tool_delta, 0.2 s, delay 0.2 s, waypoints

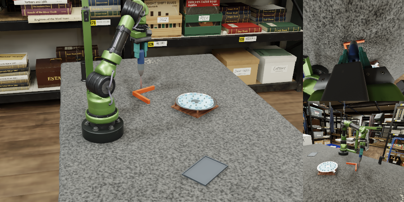R -49 583 1771, -2 100 0, 80 2 60, 34. Camera 1534, 0 43 90, 100 -1 0

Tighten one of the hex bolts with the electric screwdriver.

R498502498498498500466
